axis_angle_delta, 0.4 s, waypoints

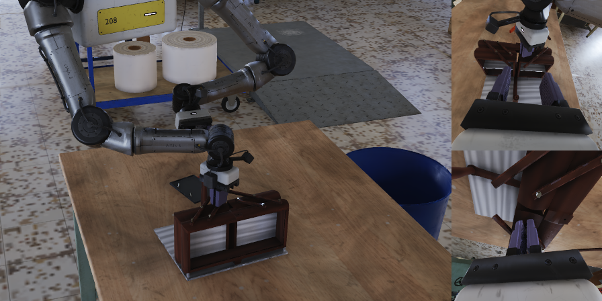R 468 36 182, -1 0 -100, 96 27 -1, 6. L 309 84 274, 90 -26 -36, -27 -96 0, 54. Base. Camera 1778 -905 1174, -71 52 -46, 58 81 2

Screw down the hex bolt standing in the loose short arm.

right position: 0.0 0.1 0.0; rotation: 0.00 -0.01 1.00 32.4; gripper: 2.1
left position: 0.0 0.0 0.0
base: 0.0 0.0 0.0
